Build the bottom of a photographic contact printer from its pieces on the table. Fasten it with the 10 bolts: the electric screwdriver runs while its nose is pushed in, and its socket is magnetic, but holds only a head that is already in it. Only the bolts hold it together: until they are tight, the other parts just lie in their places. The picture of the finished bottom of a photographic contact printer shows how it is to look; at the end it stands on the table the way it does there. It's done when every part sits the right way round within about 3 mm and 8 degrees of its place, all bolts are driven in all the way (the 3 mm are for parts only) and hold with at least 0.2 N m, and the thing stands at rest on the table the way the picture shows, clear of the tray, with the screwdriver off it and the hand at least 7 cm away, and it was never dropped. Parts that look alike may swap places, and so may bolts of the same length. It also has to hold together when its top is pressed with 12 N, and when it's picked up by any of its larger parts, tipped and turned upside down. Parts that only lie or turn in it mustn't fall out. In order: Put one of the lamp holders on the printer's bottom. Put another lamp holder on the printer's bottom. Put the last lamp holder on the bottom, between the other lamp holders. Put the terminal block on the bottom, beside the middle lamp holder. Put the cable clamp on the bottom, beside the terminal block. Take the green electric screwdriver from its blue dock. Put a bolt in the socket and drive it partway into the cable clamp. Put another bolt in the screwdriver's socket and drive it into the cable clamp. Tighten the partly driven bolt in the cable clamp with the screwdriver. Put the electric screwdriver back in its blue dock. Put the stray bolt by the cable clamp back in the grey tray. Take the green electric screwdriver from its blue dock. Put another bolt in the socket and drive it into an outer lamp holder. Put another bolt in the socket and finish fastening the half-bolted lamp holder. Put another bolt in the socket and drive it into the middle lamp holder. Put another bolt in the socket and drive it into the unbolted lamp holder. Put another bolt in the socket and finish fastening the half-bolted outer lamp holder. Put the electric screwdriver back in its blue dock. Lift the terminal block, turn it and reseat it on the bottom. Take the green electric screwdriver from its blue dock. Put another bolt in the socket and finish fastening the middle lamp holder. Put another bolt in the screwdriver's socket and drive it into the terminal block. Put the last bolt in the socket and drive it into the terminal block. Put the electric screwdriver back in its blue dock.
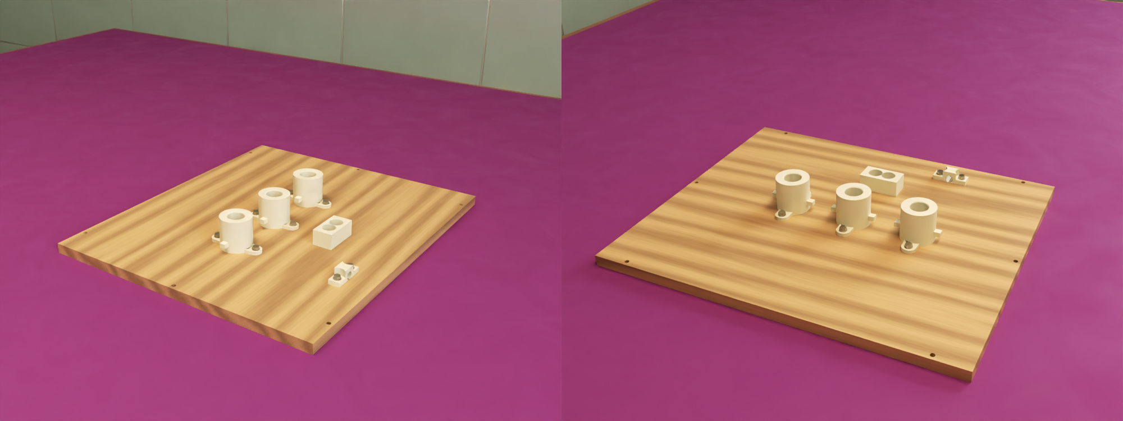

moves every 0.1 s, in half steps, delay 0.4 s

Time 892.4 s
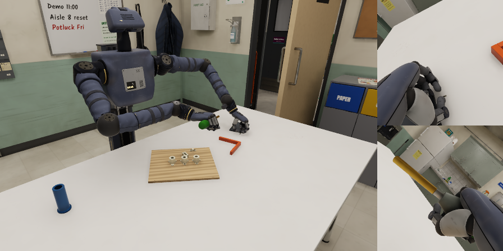C523 R531614489551580468580443485000t536562603i520535572m505533572r491528569l479528568e419591462 L579654568498598482411507545003t518466606i518440607m506457574r490460566l479461559e528564648

Lt500499500i500502499r500500499
Lt500498500i500502499m500500497r500500497l500500498
Li500502499
Lm500500497r500500497l501500497
Lt500499500m500500497r500500497
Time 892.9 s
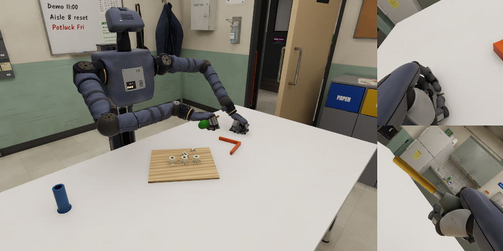C523 R531614489551580468580442485000t536562603i520535572m505533572r491528569l479528568e419591462 L579656568499598481410507542002t518465605i518440608m506457574r490460566l479461559e528566647

Lt500499500i500501500m500500497l500499498
Lt500499500m500500497r500499498l500499498
Lt500499501
Lt500499501i500501500l500499499
Lr499499499
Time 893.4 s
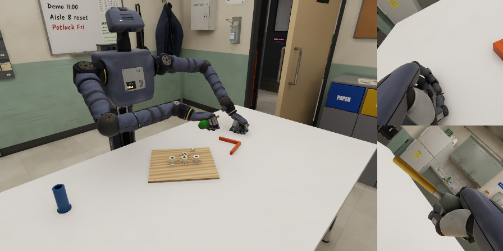C523 R531614489551580468580442485000t536562603i520535572m505533572r491528569l479528568e419591462 L579657568499598481410507542000t518463605i519443607m507456569r490460562l479461556e528566647

hold
Lt500499501i500501500
hold
Lt500499500
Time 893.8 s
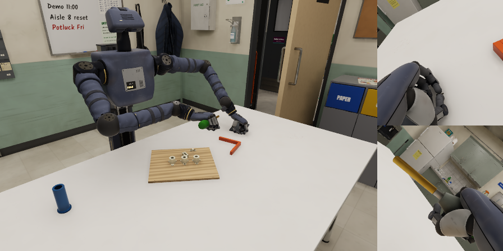C523 R531614489551580468580442485000t536562603i520535572m505533572r491528569l479528568e419591462 L579657568499598481410507542000t518462605i519444607m507456567r490459560l479459554e528566647

Rm500510484 Lt500499500
hold
Ri501511483 Li500501500
hold
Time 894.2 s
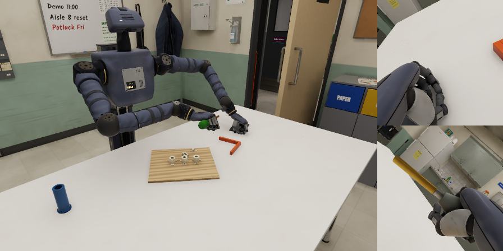C523 R531614489551580468580442485000t536562603i520535572m505533572r491528569l479528568e419591462 L579657568499598481410507542000t518461605i519445607m507457567r490459560l478459554e528566647

hold
Ri502511483 Lt500499500
hold
hold
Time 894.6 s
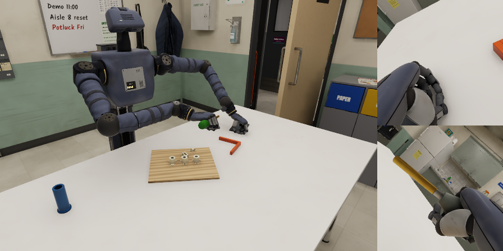C523 R531614489551580468580442485000t536562603i519535572m505533572r491528569l479528568e419591462 L579657568499598481410507542000t518461604i519445607m507457567r490459560l478459554e528566647

hold
hold
hold
hold
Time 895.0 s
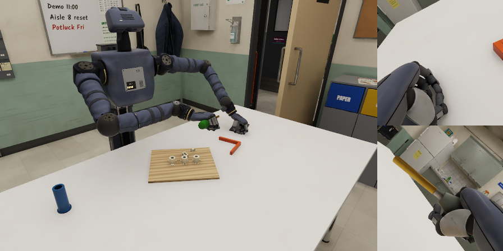C523 R531614489551580468580443485000t536562603i519535572m505533572r491528569l479528568e419591462 L579657568499598481410507542000t518460604i519446607m507457567r490459560l478459554e528566647

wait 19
Ri503511483
hold
hold
Ri502511483
hold
hold
hold
hold
hold
hold
hold
hold
hold
hold
hold
L500500500
hold
L502496499
L502484499500502500500
L501470502500504500500i500501499
L501450506500512500500
L501436511500522500500
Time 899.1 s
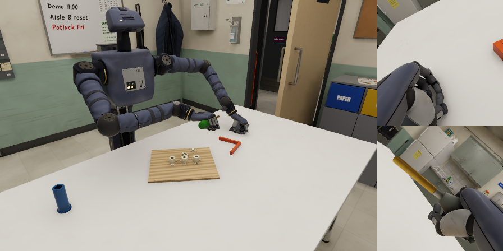C523 R531614489551580468580443485000t536562603i520535572m505533572r491528569l479528568e419591462 L579657568499598481410507542000t518460604i519446607m507457567r490459560l478459554e528566647

Ri501511483 L503432514500528500500t500499500i500501500
L504436516500530500500
L506440515500530500500
Ri502511483 L506450515500532500500
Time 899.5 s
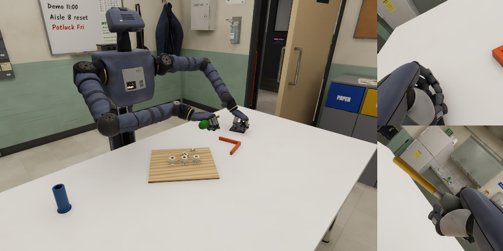C523 R531615489551580468580443485000t536562603i520535572m505533572r491528569l479528568e419591462 L580649568498598482412507548000t518460605i519446607m507457567r490459560l478459554e527563649

L503460514500534500500
L502466512500536500500
L504474516500542500500
L505486518500550500500
